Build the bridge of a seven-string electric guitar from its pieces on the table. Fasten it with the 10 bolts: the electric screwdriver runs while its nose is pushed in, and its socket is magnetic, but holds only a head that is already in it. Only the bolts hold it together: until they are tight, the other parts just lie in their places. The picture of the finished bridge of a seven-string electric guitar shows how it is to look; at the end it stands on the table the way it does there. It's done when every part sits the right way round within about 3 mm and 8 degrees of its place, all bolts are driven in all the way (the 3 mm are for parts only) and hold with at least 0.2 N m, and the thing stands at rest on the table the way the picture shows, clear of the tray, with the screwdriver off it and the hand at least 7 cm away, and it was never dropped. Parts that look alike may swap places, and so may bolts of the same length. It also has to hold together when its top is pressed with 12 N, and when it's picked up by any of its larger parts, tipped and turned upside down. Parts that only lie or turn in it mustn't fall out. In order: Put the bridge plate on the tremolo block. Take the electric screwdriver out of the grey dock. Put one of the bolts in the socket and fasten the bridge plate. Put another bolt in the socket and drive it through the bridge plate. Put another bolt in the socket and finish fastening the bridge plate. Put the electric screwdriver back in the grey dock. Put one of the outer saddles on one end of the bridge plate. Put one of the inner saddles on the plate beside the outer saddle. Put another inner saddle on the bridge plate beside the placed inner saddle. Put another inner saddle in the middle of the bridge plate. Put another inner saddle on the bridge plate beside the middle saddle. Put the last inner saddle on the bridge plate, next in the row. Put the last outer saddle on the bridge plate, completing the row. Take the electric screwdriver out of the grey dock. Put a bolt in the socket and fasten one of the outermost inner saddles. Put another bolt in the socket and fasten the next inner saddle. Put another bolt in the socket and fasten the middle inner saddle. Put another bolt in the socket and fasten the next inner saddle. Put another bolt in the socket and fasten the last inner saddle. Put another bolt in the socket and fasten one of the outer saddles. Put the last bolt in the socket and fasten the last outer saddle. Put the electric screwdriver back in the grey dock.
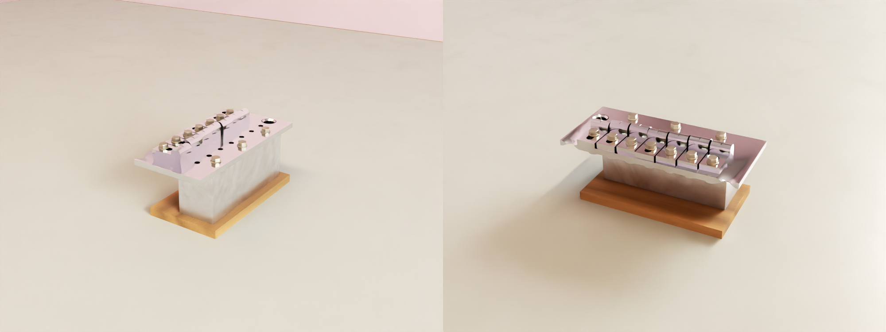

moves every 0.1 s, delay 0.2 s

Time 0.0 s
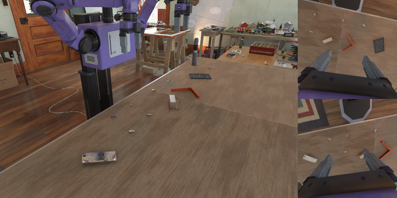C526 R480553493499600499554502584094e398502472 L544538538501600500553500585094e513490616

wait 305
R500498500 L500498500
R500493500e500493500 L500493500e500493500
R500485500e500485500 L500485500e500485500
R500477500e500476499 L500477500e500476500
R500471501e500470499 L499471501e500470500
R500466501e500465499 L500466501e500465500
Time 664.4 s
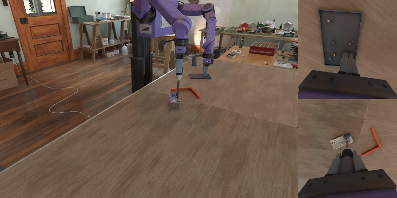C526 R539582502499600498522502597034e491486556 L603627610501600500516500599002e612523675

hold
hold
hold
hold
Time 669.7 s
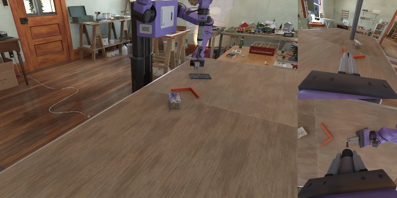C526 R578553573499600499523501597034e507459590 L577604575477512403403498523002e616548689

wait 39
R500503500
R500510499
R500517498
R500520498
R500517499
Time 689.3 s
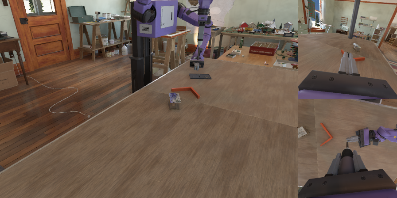C526 R579553573499600499523501597034e507459590 L576604575477503403403498523002e614551688

hold
R500499501
R500506501
R499514500
R498520500499500500500
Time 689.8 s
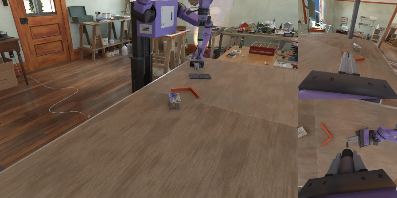C526 R579554573499600499523501597034e508459590 L576604575477503403403498523002e614551688

R498521499
R499516500
R499510500
R499505501
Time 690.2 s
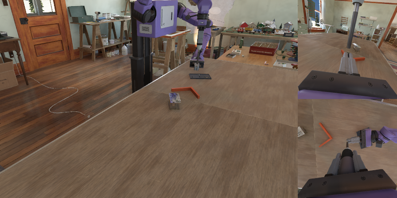C526 R578560573499600499523502597034e510460590 L576604575477503403403498523002e615551688

R499504501
R500503500
R500504500
R500504500
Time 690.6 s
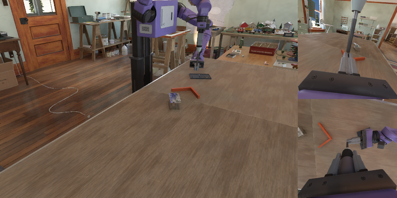C526 R578563573499600499523502597034e512461589 L576604575477504403403498523002e615551688

R499504500
hold
R499503501
hold
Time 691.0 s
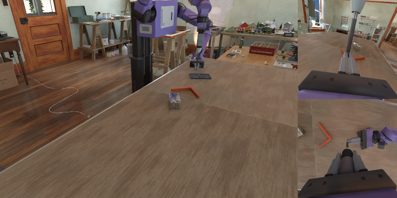C526 R578564573498600499523502597034e512461589 L576604575477504403403498523002e614551688

R500502501
R500499500
R500497500
R499497500
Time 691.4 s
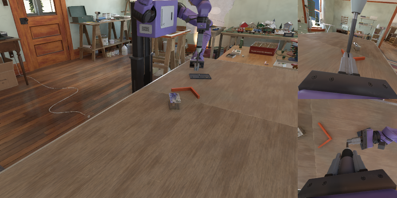C526 R578564573498600498523502597034e512461589 L576604575477504403403498523002e614551688

hold
hold
hold
hold
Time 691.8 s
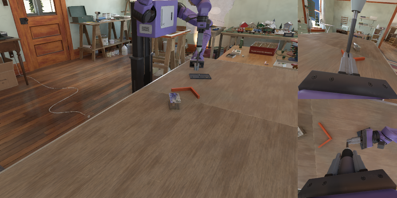C526 R578563573499600499523502597034e512461589 L576604575477503403403498523002e615551688

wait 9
R500500501500500500500
hold
hold
R499498501
R499493500
R500488500 L500499500503500499500
R501482500 L500500502510501498500
R501479501 L500500503513501497500
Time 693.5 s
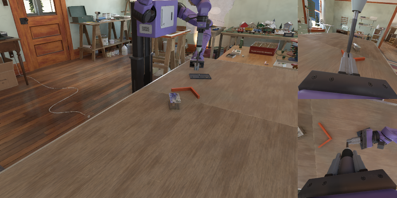C526 R578562573499600499523502597034e511460589 L576604574477503403403498523002e615551688

R502477501 L499501503
R502481501 L499501502504500499500
R501488500
R500495500
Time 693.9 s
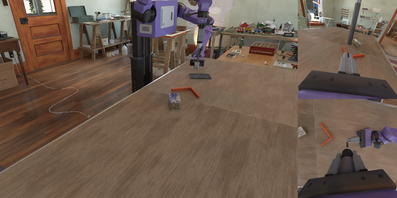C526 R578555573499600499523502597034e508459591 L576604575476515404403498524002e617546689

hold
hold
hold
hold
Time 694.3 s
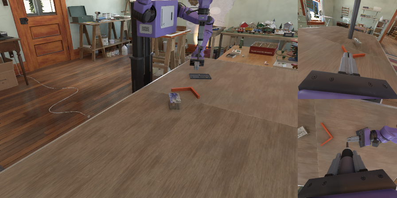C526 R579553573499600499523502597034e508458591 L576604575477516404403498523002e617546689

hold
hold
hold
hold
hold
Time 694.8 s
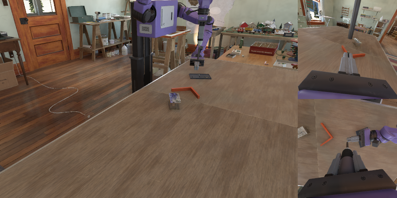C526 R579553573499600499523502597034e508458591 L576604575477516404403498523002e617546689

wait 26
R500500500
R499507501
R498515501
R497521501
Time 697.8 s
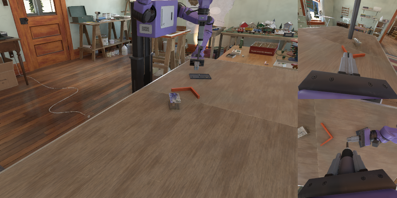C526 R579553573499600499523502597034e508459591 L576604575477516404403498523002e617546689

R498522501
R498517501e506505494
R499509501
R499504501
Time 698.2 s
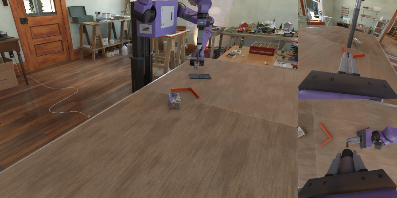C526 R578561574499600499523502597034e511460590 L576604575477516404403498523002e617546689

R499502500
R499503500
R500503500 L500498500
R500503500
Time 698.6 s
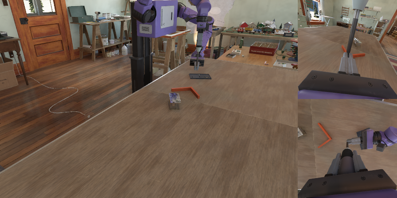C526 R578563574499600499523502597034e511461589 L576604575477516404403498523002e617546689

R500503500
hold
hold
hold
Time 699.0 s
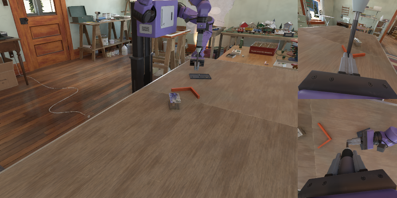C526 R578564574499600499523501597034e512461588 L576604575477516404403498523002e617546689

hold
R500499501
R500496501
hold
hold
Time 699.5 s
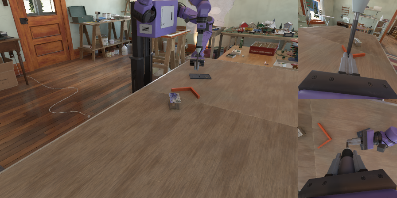C526 R578564574498600499523502597034e512461589 L576604575477516404403498523002e617546689

hold
hold
hold
hold
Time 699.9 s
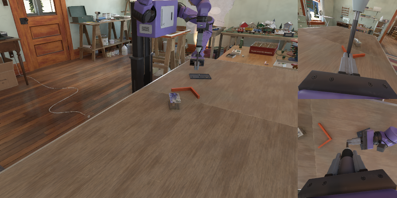C526 R578563574499600498523502597034e511461589 L576604575477516404403498523002e617546689

hold
hold
hold
hold
hold
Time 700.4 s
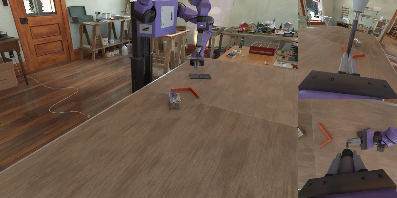C526 R578563574499600499523502597034e511461589 L576604575477516404403498523002e617546689

hold
hold
hold
hold
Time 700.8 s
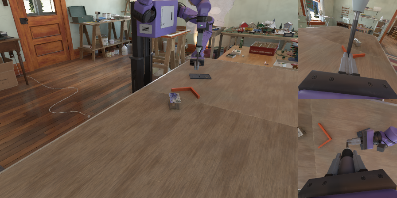C526 R578563574499600499523502597034e511461589 L576604575477516404403498523002e617546689

hold
hold
hold
hold
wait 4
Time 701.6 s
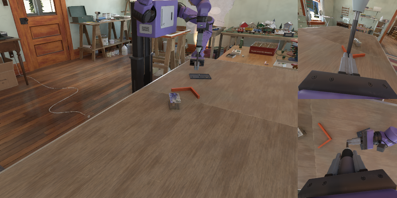C526 R578563574499600499523502597034e511461589 L576604575477516404403498523002e617546689

hold
hold
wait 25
L499500500500500500515
L499500500500500500514
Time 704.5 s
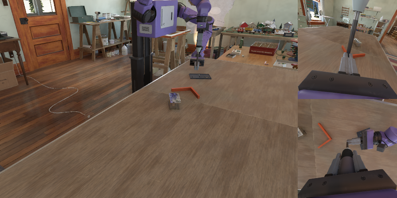C526 R578563574499600499523502597034e511461589 L576604575477516404403498523002e617546689

hold
hold
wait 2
R499498500 L500499501
R497495496 L502496506500500499500e504500508
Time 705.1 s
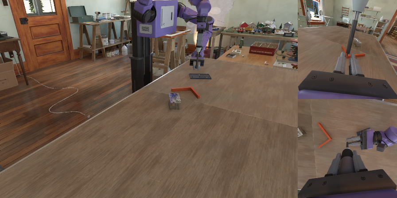C526 R578563574499600499523502597034e511461589 L576604575477516404403498523016e617546689

R494491490 L504492512499499497500
R487492478 L505491514496496493500
R481498465 L504492511494493488500
R475504454 L504495508493491485500
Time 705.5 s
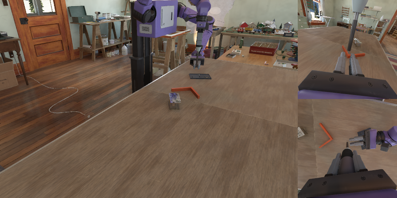C526 R576561570499600499523502597034e509460588 L577602578479515403402502522016e619546692

R473508448 L505497505494490483500
R473510447 L507500505496489482500
R473510449 L508500506497488482497
R474509450e485514476 L508501507499487482509
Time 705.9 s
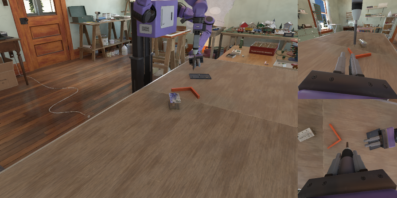C526 R567564552499600499523501597034e503463579 L579601581494511401403523509016e619547694

R474509450 L508502507501487481497
R474509449 L507503506503488481500
R474509449 L507503505504488482497
R474508449 L508503505505488482500
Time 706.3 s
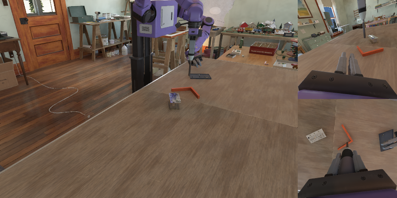C526 R559567536499600499523501597034e499467573 L582601583510511401410543496012e618548693

R473508449 L508504506507488483500
R474508450499500500500e488522479 L508504506509489483500
R474509451 L507504506511490484500
R477509456 L507505506512490484500
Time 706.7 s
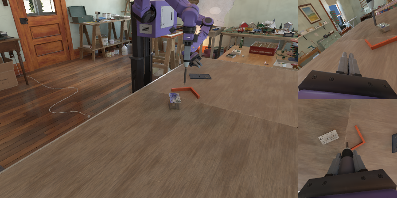C526 R549571517499600499523501597034e495474565 L585603585527514405423562487008e616549690

R480509462 L507505506513491485500
R486509474 L507505506514492485500
R492510485 L507505506516493486500
R497507494 L506505507517493487500
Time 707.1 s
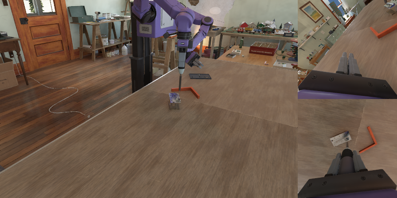C526 R540575500499600499523501597034e492484557 L587605587542522412440580491008e614546684

L506505506517494488500
L506505507518495489500
L505505506519496490500
L505505507520497491500
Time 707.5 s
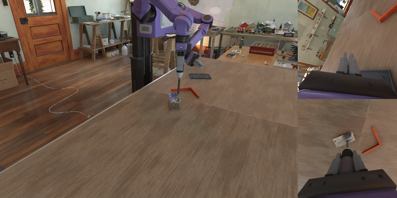C526 R539578498499600498523502597034e492485556 L589606589552531420452588504008e613543680

L505505506520498492500
L505505507521500493500e498490494
L504505506521501494500
L504506507521502495500
